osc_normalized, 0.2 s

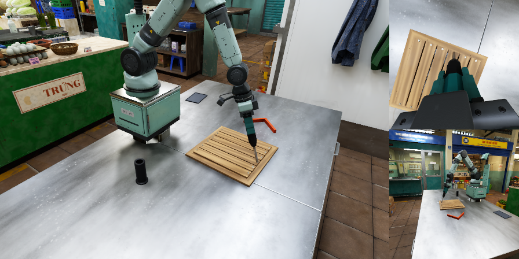R 489 44 177, 34 5 -94, 42 -90 10, 32. Camera 711 -725 649, -45 72 -53, 84 54 2

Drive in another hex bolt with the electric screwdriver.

[0.002, -0.003, 0.040, 0.000, 0.000, 0.000, 0.53]
